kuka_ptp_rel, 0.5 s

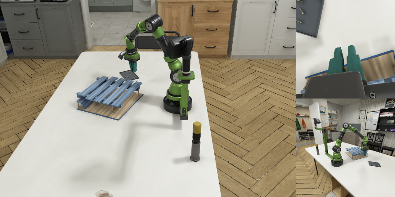R joints 5 22 -40 111 -6 61 56, 286 -255 117, -5 -8 -100, -85 53 0, 10. Camera 27 1501 971, 8 -85 -52, -100 -8 -3

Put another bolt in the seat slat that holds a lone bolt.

PTP_REL {A1 -1.86, A2 11.17, A3 -8.13, A4 -8.27, A5 4.19, A6 8.42, A7 20.98}
